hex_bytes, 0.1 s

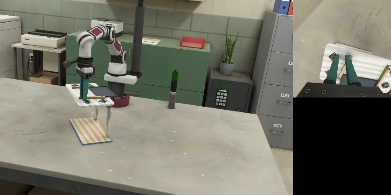R -230 462 1307, -1 100 1, -57 -1 82, 19. Camera 669, 3 32 95, 100 -9 0

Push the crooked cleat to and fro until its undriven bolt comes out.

800800800800800800A66
